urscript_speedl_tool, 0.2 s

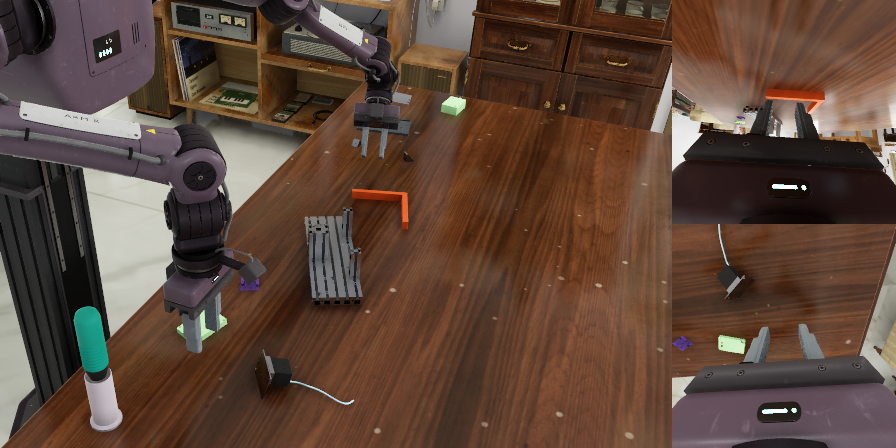R -162 700 780, -1 100 -1, -37 -1 -93, 41. L 125 798 1563, -8 71 -70, 99 0 -11, 32. Base. Camera 873, 2 54 84, 100 -4 0

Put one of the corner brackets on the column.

speedl(in_tool([0.006, 0.015, 0.008, 0.02, -0.01, 0.00]), a=5) # right
rq_move(161) # right
speedl(in_tool([-0.014, 0.002, 0.006, 0.00, 0.02, 0.00]), a=5) # left
rq_move(182) # left
set_base([-0.039, 0.064, 0.00])
